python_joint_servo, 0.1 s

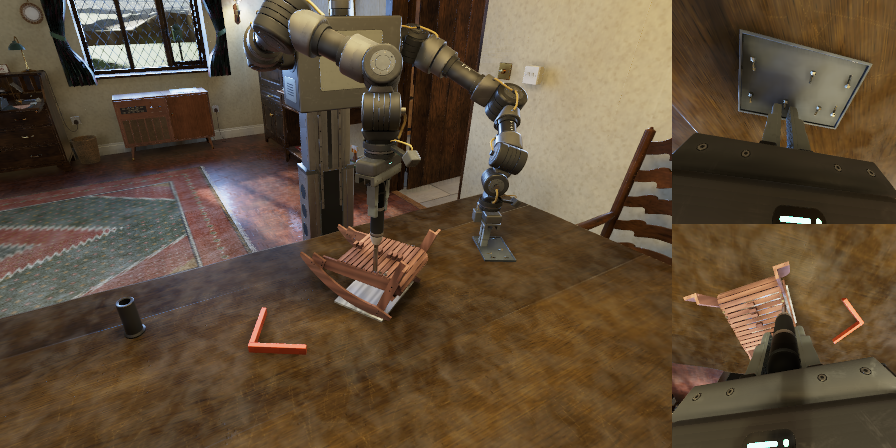R joints 104 10 -127 70 -61 24 -58, 632 -175 298, 0 0 -100, 50 -87 0, 31. L joints 59 34 -95 73 -61 -18 8, 500 301 22, 0 0 -100, 88 -47 0, 9. Torso joints 868. Base. Camera 1287 -552 657, -81 34 -47, 40 92 -2
right.servo_j([1.814, 0.176, -2.224, 1.215, -1.062, 0.427, -1.019])
right.gripper.move(0.031)
left.servo_j([1.033, 0.586, -1.655, 1.279, -1.066, -0.311, 0.148])
left.gripper.move(0.009)
torso.move(0.868)
base.move(0.000, 0.000, 0.000)

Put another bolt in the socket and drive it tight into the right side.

right.servo_j([1.808, 0.175, -2.226, 1.211, -1.058, 0.425, -1.020])
right.gripper.move(0.000)
left.servo_j([1.028, 0.578, -1.657, 1.260, -1.057, -0.308, 0.138])
left.gripper.move(0.010)
